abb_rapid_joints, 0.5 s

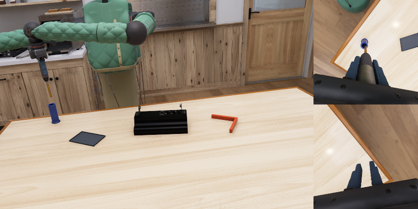R joints 68 80 -71 102 86 -88 47, 677 -629 180, 0 0 -100, -42 -91 0, 20. L joints 91 -5 -84 100 -88 96 -138, 520 -340 295, -1 1 -100, 89 45 0, 31. Torso joints 661. Base. Camera 1909 112 635, -92 8 -39, 12 99 -8
T_ROB_R: MoveAbsJ [68.2,80.5,-71.0,102.5,85.6,-88.0,46.5], vmax, fine, tool0;
T_ROB_R: g_MoveTo 20.0;
T_ROB_L: MoveAbsJ [90.7,-5.3,-84.2,99.6,-88.1,95.7,-138.0], vmax, fine, tool0;
T_ROB_L: g_MoveTo 30.8;
Set_torso [661.0];
Set_base [0.0,0.0,0.0];

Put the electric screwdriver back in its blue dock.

T_ROB_R: MoveAbsJ [68.2,80.5,-71.0,102.5,85.5,-88.0,46.5], vmax, fine, tool0;
T_ROB_L: MoveAbsJ [90.3,-6.3,-84.9,99.1,-89.0,95.1,-139.6], vmax, fine, tool0;
T_ROB_L: g_MoveTo 20.9;
Set_base [0.1,0.0,0.0];
